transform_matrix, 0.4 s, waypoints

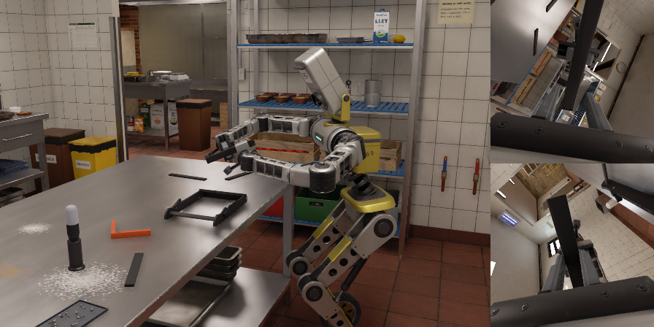R 488 -13 211, 0 100 0, -34 0 -94, 25. L 434 45 229, -1 -100 0, 34 0 94, 43. Base. Camera 682 1954 653, -13 -96 -24, -99 14 -1
right matrix: 0.939 -0.343 0.004 0.488 -0.006 -0.002 1.000 -0.013 -0.343 -0.939 -0.004 0.211; gripper: 0.025
left matrix: 0.940 0.341 -0.008 0.434 -0.009 -0.001 -1.000 0.045 -0.341 0.940 0.002 0.229; gripper: 0.043
base: 0.000 0.000 0.000

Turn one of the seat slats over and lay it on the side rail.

right matrix: 0.939 -0.343 0.004 0.488 -0.005 -0.002 1.000 -0.013 -0.343 -0.939 -0.003 0.211; gripper: 0.020
left matrix: 0.940 0.341 -0.006 0.436 -0.007 0.000 -1.000 0.010 -0.341 0.940 0.002 0.231
base: 0.000 0.000 0.001
